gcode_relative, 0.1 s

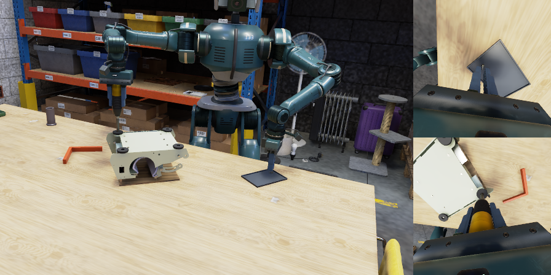R 454 -443 243, 0 -1 -100, 0 -100 1, 35. L 479 149 31, 0 0 -100, 93 -37 0, 8. Base. Camera 1680 -133 579, -94 2 -35, 0 100 6

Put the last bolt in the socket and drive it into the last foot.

T1 G91 G1 X0.0 Y0.0 Z0.0 A0.0 B0.0 C0.0 S0.1
T2 G91 G1 X0.0 Y0.0 Z0.0 A0.0 B-0.1 C1.5 S9.0
